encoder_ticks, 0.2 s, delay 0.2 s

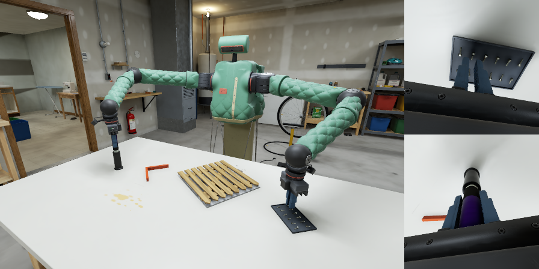R joints 101 49 -117 86 -81 72 -112, 871 -389 151, 0 1 -100, -56 -83 -1, 29. L joints 79 63 -98 89 -95 72 155, 788 528 35, -1 1 -100, 79 61 0, 11. Torso joints 672. Base. Camera 1536 539 539, -83 -46 -31, -48 88 0
3194,2608,722,3032,1122,2862,779,29,2948,2769,936,3065,964,2871,3810,11,672,0,0,2048

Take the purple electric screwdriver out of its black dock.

3194,2607,721,3031,1123,2867,779,19,2946,2768,936,3063,963,2869,3809,11,672,0,0,2048
